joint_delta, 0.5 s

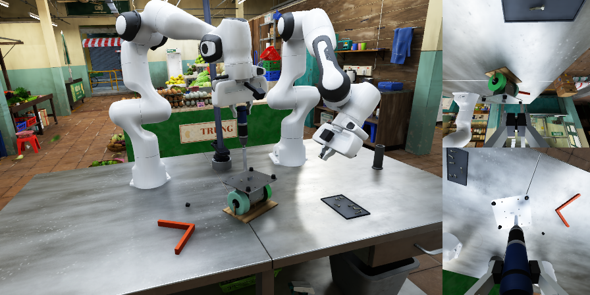R joints 0 -14 38 126 11 64 14, 436 -31 364, 0 4 -100, 31 -95 -4, 31. L joints 13 -2 -9 146 55 49 51, 489 251 191, -1 -62 -79, 100 0 -1, 3. Camera 1300 -319 541, -92 23 -31, 25 97 -5

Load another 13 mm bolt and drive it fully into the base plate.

R530552471478665387411469 L500500500500500500500498
